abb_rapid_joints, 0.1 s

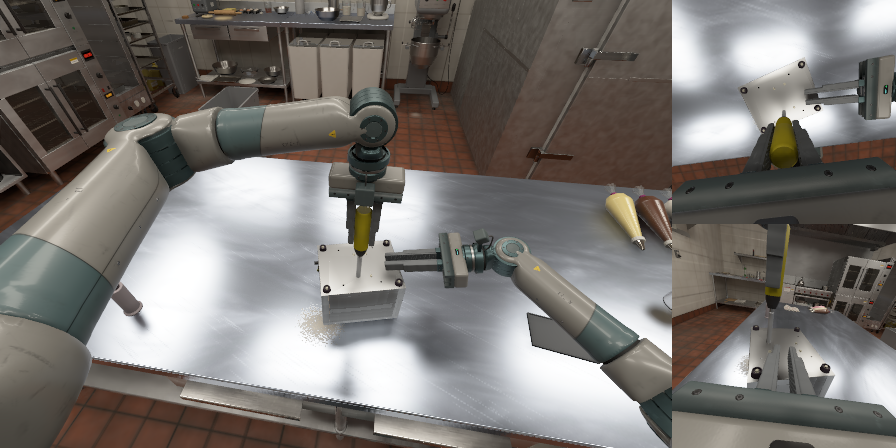R joints 39 37 -49 89 -57 55 -77, 598 -50 181, 0 97 -24, 100 0 0, 15. L joints 88 19 -82 103 -91 98 83, 562 23 291, 0 0 -100, 0 -100 0, 32. Torso joints 764. Camera 137 11 733, 71 11 -69, 15 -99 0
T_ROB_R: MoveAbsJ [38.5,37.2,-49.2,89.1,-57.3,55.4,-77.4], vmax, fine, tool0;
T_ROB_R: g_MoveTo 15.3;
T_ROB_L: MoveAbsJ [87.6,19.4,-81.6,102.6,-90.7,97.9,83.1], vmax, fine, tool0;
T_ROB_L: g_MoveTo 32.1;
Set_torso [763.6];

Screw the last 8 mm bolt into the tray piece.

T_ROB_R: MoveAbsJ [38.6,37.2,-49.2,89.0,-57.3,55.5,-77.4], vmax, fine, tool0;
T_ROB_L: MoveAbsJ [87.2,19.7,-81.9,103.1,-91.3,97.5,83.2], vmax, fine, tool0;
T_ROB_L: g_MoveTo 22.5;
